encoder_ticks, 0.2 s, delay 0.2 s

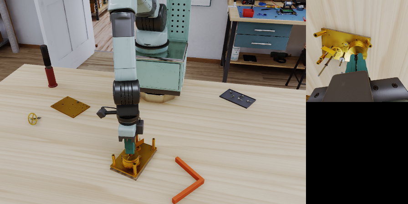R joints 5 53 11 96 -17 33 -79, 512 -1 96, 0 0 -100, 99 11 0, 7. Camera 1126 196 719, -81 -16 -56, -19 98 0
2100,2647,2175,3145,1857,2419,1144,7

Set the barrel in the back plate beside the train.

2102,2653,2176,3143,1854,2416,1139,0
